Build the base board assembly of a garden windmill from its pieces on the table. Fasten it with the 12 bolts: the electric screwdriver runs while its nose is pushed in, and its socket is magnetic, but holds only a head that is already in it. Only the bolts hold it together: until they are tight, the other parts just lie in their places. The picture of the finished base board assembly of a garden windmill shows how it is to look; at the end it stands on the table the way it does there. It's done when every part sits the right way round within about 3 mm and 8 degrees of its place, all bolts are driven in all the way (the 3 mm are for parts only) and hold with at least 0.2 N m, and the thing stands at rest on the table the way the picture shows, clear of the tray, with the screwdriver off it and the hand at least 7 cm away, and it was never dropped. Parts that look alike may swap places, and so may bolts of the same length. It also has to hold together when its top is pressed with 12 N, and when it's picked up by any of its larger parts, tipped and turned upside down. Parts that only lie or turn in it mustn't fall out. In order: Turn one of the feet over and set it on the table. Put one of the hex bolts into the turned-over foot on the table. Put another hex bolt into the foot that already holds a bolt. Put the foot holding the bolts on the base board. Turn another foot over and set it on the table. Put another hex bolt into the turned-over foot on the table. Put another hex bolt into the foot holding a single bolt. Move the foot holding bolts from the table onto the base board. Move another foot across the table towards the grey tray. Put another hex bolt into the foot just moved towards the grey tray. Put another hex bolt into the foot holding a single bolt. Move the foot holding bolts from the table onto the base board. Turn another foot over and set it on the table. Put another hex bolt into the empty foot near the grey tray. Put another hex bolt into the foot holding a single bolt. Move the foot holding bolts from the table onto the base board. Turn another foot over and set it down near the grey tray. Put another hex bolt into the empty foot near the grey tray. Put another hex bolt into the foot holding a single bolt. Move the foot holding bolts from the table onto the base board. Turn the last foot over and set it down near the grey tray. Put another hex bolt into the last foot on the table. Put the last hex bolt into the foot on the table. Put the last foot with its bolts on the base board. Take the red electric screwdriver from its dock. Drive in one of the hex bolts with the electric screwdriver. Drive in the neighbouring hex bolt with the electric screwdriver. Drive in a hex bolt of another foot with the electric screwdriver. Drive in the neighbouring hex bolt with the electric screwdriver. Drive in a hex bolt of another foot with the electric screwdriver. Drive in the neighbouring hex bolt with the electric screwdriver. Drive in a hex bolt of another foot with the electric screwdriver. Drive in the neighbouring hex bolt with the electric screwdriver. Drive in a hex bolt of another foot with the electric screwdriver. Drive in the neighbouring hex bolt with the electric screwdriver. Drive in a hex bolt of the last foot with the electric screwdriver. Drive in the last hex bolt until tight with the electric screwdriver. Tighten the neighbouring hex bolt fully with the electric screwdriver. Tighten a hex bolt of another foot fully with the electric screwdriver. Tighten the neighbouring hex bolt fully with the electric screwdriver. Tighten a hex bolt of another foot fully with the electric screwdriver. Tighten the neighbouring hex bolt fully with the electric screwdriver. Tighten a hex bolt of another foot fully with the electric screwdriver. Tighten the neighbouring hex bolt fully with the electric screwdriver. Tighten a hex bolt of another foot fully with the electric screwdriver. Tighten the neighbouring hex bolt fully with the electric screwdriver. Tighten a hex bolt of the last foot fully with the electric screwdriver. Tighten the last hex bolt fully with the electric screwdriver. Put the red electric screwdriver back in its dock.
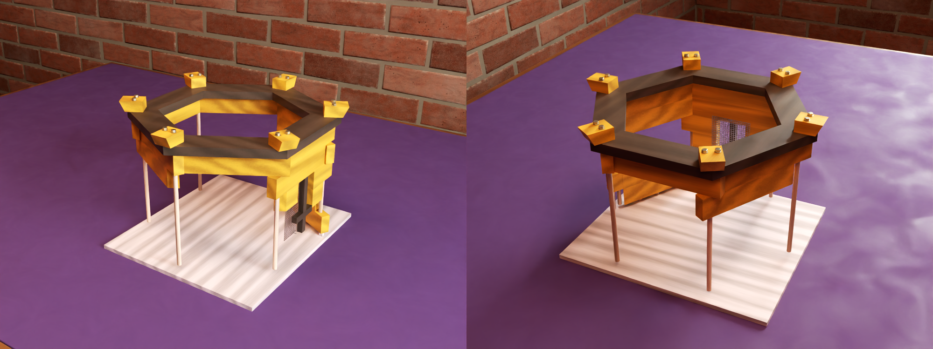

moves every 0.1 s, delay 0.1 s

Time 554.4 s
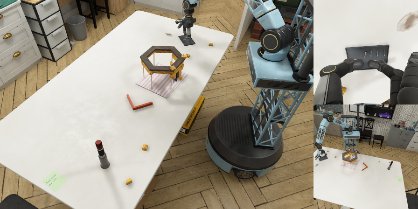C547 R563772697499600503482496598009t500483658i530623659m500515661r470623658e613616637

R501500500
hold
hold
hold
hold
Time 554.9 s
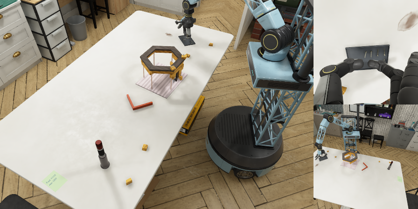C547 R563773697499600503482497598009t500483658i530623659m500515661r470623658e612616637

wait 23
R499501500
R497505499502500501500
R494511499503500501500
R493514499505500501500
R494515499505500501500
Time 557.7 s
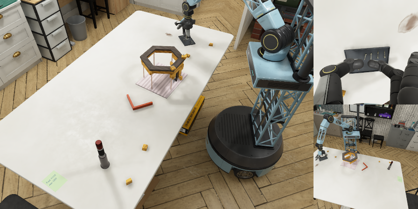C547 R562776697498600506482494598009t500483658i530623659m500515661r470623658e610617636

R496512499505500501500
R498510499504501501500
R500508500
R500506500502500500500
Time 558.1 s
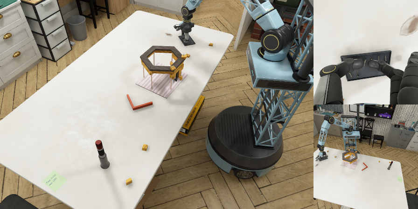C547 R560781697497599512483487598009t500483658i530623659m500515661r470623658e605619634

R500504500
R499503499
hold
R501500499
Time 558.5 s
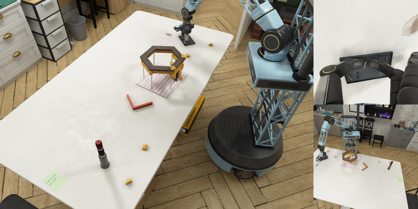C547 R560783697497599513483486598009t500483657i530623659m500515661r470623658e604620634

hold
R500500498
R500500498
R501500498
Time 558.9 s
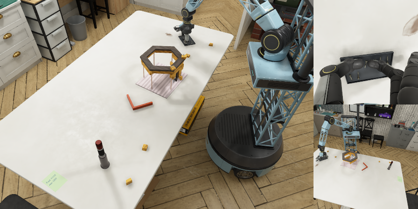C547 R560783697497599514483486598009t500483657i530623659m500515661r470623658e604620634

hold
hold
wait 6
Rt500501500i500502498m500497499
Rt500505500m500494499
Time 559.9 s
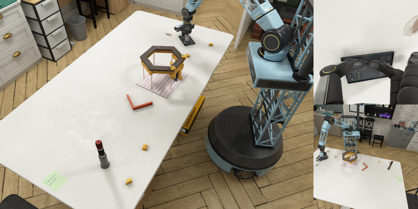C547 R560782696497599514483486598009t500483657i530623659m500515661r470623658e604620633

hold
Rm500495500
Rt500504500m500496500
Rt500499500i500502498m500499499r500501499
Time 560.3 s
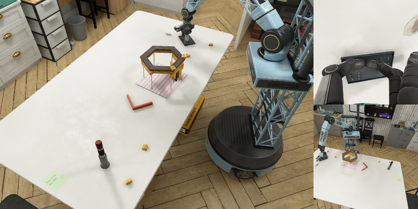C547 R560782696497599514483486598000t500487658i530622659m500510660r470623658e604620633

Rt500500499i500499500m500497498r500499501
Ri500498502r500497503
Rt500502499i500498502m500497499r500496503
Ri500499501r500496503
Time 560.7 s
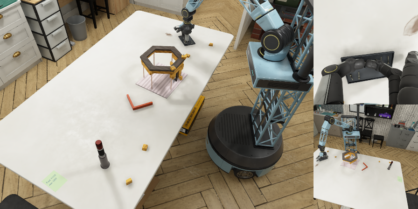C547 R560782696497599514483486598000t500486658i530618663m500509660r470621660e604620633

Rr500497503
Rr500494504
Ri500499501
hold
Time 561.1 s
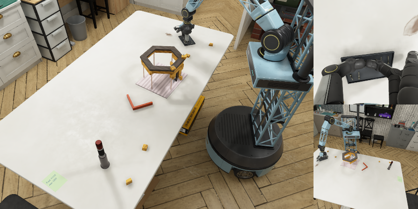C547 R560782696497599514483486598000t500486658i530618663m500509660r470615665e604620633

R500498500t500503498i500498501m500495497r500495503
R500494499i500497502r500493504
R500491499t500504498i500496503r500493505
R500488500i500493505r500493504
R500490501i500493505r500494503
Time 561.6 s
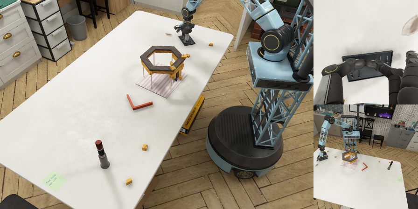C547 R560780696497599514483486598000t500486658i530614665m500509660r470607670e604618633

Ri500496503r500495502
Ri500497501
Ri500499500r500499501
hold
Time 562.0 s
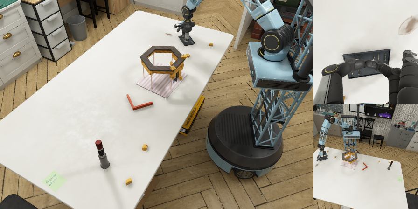C547 R560778696497599514483486598000t500486658i530607670m500509660r470600673e605617632

Ri500496502
Ri500494503
hold
Ri500496502
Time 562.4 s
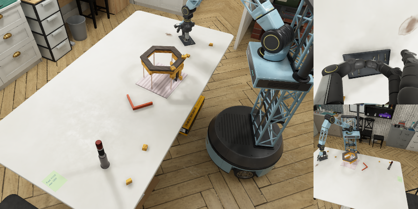C547 R560778696497599514483486598000t500486658i530602673m500509660r470600674e605617632

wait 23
R499495500
R499488500500499500500
R499476500500497500500e513485496
R500465501500495500500
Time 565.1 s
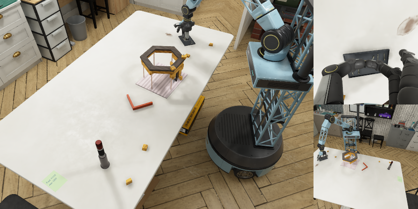C547 R560776696497599514482486597000t500486658i530600674m500509660r470600674e606615631

R500455501500492500500
R500449500500489500500
R501446500500487500500
R502445499499486500500
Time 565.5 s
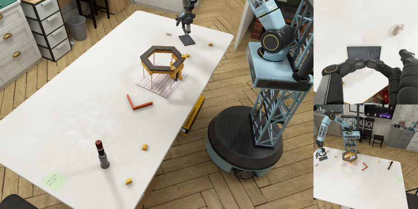C547 R560755697495599514469485594000t500486658i530600674m500509660r470600674e617602626

R502447496498485502500
R502451494496485505500
R506459489494485508500
R509468483492486511500e540482499
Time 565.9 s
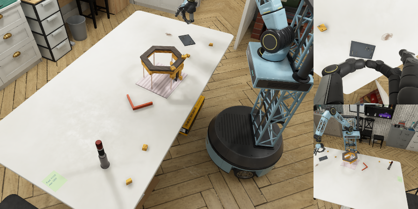C547 R561736695490599511452486587000t500486658i530600674m500509660r470600674e629593623

R512482477490488512500
R513494474489489511500
R514505474489490511500
R514510475488490511500
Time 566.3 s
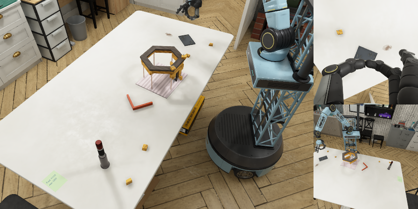C547 R565727686474597496439487578000t500486658i530600674m500509660r470600674e645588623

R513513476488491511500
R512515478487491512500
R510517477486491512500
R509519478486492512500
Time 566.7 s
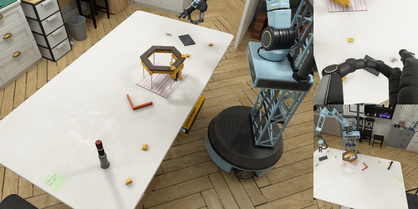C547 R570732675462590478430488571000t500486658i530600674m500509660r470600674e659591632

R507523476484492512500
R507526474482492513500
R505530473481494514500e524550544
R501533472480496515500e513552541
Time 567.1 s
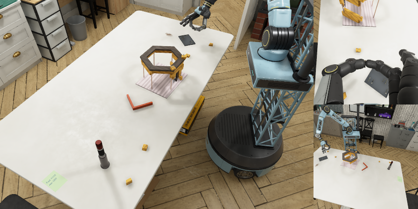C547 R572740664452575455424490564000t500487658i530600674m500509660r470600674e671605648

R496535473481498514500e500555538
R492536478482498513500e491556534
R488536482483499512500e482557531
R484537484484499511500e475558527
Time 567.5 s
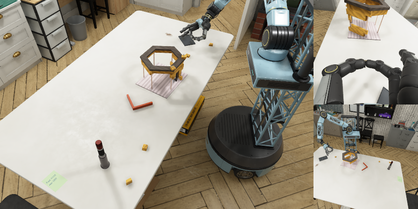C547 R570755652441546434423491563000t500487658i530600674m500509660r470600674e671633666

R482537487486499510500e476559524
R482537488489499508500
R486532490492500506500e497554516
R491524494496500503500m500495498e504539510
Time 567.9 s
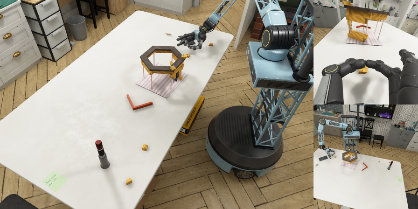C547 R563770647437525426423492563000t500487658i530600674m500509660r470600674e664657675

R497513498
hold
Rm500495497
hold
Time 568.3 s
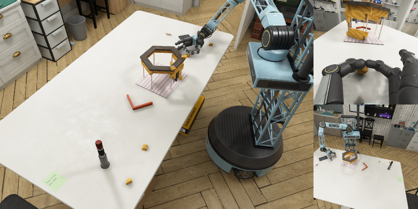C547 R561775646437522426423492563000t500487658i530600674m500509661r470600674e665662676

hold
hold
hold
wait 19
R502500499
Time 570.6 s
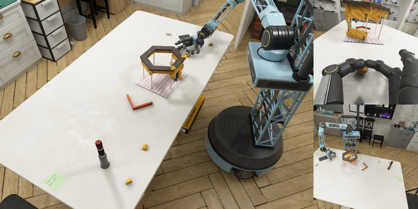C547 R561775646437523426423492563000t500487658i530600674m500509660r470600674e665662676

R505500499
R507500499
R506500499
R504501499
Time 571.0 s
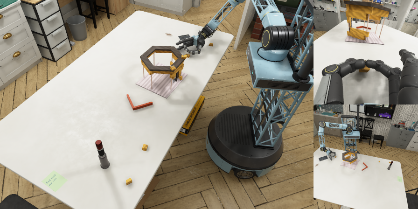C547 R563775646437523426423492563000t500487658i530600674m500509660r470600674e666661676

R502501499
R501501499
R500501499
hold
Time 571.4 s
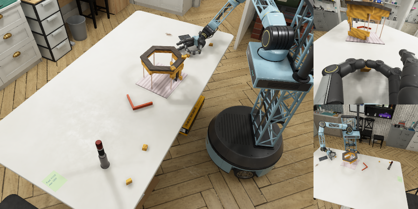C547 R564775645437523426423492563000t500487658i530600674m500509660r470600674e667662676

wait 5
R499500499
hold
hold
R500501500
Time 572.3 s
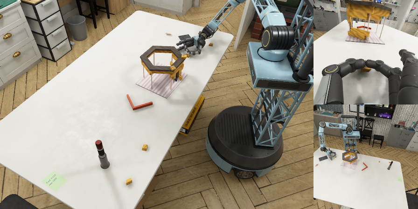C547 R564775645437523426423492563000t500487658i530600674m500509660r470600674e666662676

hold
hold
R500499499
hold
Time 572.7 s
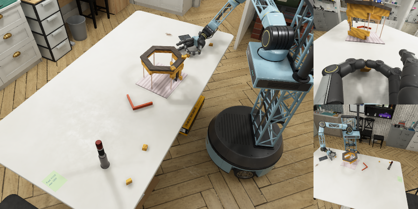C547 R564776645437523426423492563000t500487658i530600674m500509660r470600674e666662676

R499500500
R499501500
hold
hold
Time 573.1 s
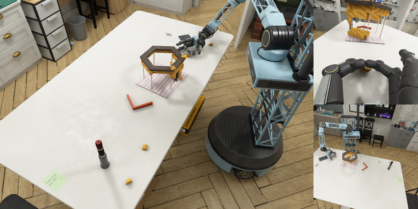C547 R564776645437523426423492563000t500487658i530600674m500509660r470600674e666662676

hold
hold
R500501499
hold
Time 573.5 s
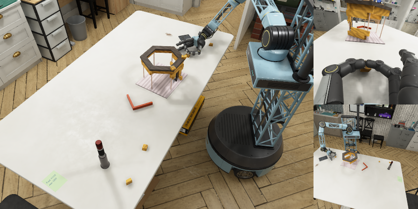C547 R564776645437523426423492563000t500487658i530600674m500509660r470600674e666662676

hold
hold
hold
hold
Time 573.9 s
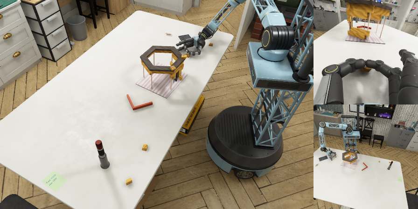C547 R564776645437523426423492563000t500487658i530600674m500509660r470600674e666662676

R501499500
R500500501
Rm500494497
hold
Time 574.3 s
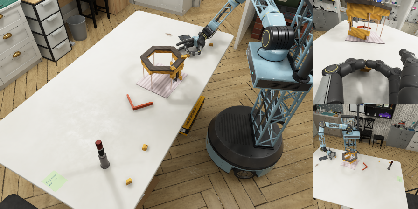C547 R564776645437523426423492563000t500487658i530600674m500509660r470600674e666662676

R500500499
R501500499
hold
hold
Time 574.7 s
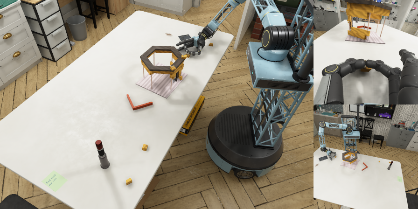C547 R564776645437523426423492563000t500487658i530600674m500509660r470600674e666663676

R500501500
hold
hold
hold
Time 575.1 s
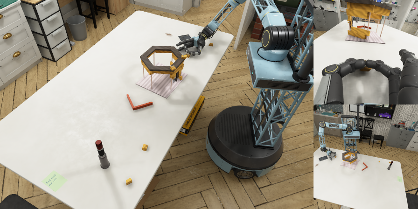C547 R564777645437523426423492563000t500487658i530600674m500509660r470600674e666663677

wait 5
Rt500503499m500495497
Rt500501500m500498499
Rt500499500m500501500
hold
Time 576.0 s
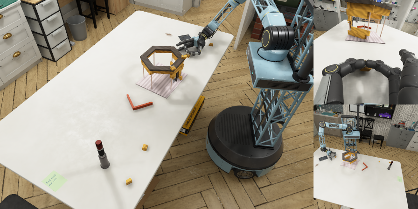C547 R564777645437523426423492563000t500487658i530600674m500509660r470600674e666663677

hold
Rt500498500m500502500
Rt500497500m500503500
Rt500496500m500504500
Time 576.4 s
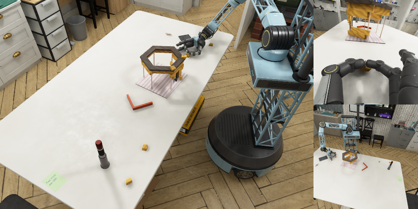C547 R564777645437523426423492563003t500485658i530600674m500511660r470600674e666663677

Rt500498500
hold
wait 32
R500498499t500499500i500503498m500502500r500503498
R500492499t500495500i500513492m500506500r500515491
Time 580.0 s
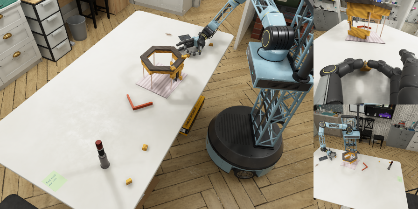C547 R564777645437523426423492563008t500483658i530600674m500514660r470600674e666663677

R499488499501498499500t500492500i500518488m500509500r500518489
R498493500505493496500t500489501i500518488m500511500r500516489
R497500500509487493500t500490501i500512491m500510500r500511492
R496501501514481492500i500507494r500507494
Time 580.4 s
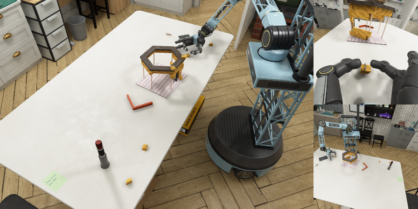C547 R564774645442528423419492558026t500475658i530619661m500524660r470618662e663658675

R496500500517478491500t500496500i500504497
R496500499520476491500t500498499
R496500499521476493500r500501499
R496499499521476495500
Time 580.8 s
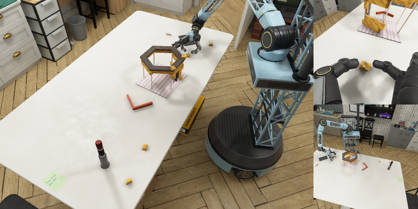C547 R563775645472553420404492528036t500470658i530625657m500529661r470624658e643645668

R497500499521476497500
R497500498522476498500
R498500498522476500500
R498499497522476502500
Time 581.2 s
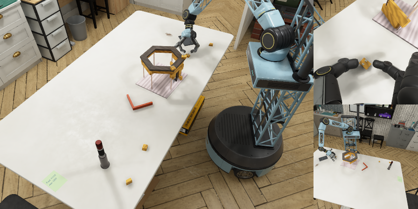C547 R562775645499575434401493493036t500469658i530624657m500529661r470624657e626633656

R499500497522476504500
R499500497521475506500
R499500497520476508500
R500500497519476510500
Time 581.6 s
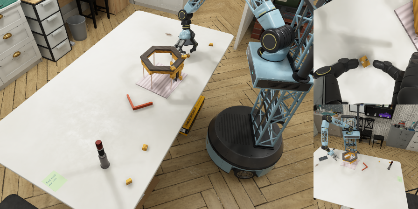C547 R562776644511591461410493458036t500469658i530624658m500529661r470624657e616620643

R501500497518477511500
R501501497516478511500
R501502498513481511500
R501502499510484510500
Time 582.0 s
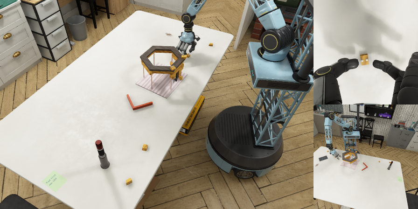C547 R562776644505599487429494430036t500469658i530624658m500529661r470624657e614609632

R501501499507489508500
R500500499504494504500
hold
hold
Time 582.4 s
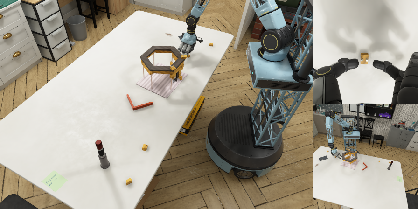C547 R562777644497600496440495420036t500469658i530624658m500529661r470624657e615605628

hold
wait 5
R500502500
R500507500
R500511500
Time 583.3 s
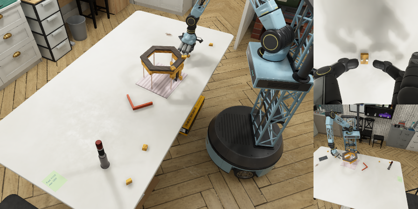C547 R562777644497600496440495420036t500469658i530624658m500529661r470624657e614605628

R500512500
R501510500
R500507500
R500505500
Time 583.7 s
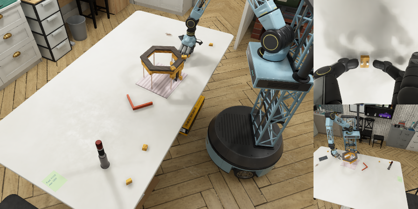C547 R562782644497600495440495420036t500469658i530624658m500529661r470624657e612609629

R500504500
R501504500
R501503500500501500500
hold
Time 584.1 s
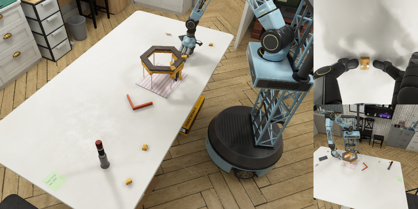C547 R562784644497600496440495420036t500470657i530624658m500529661r470624657e611610630

hold
Rt500499501
hold
Rt500499502
Rt500501501m500498499
Rt500504501m500494500
hold
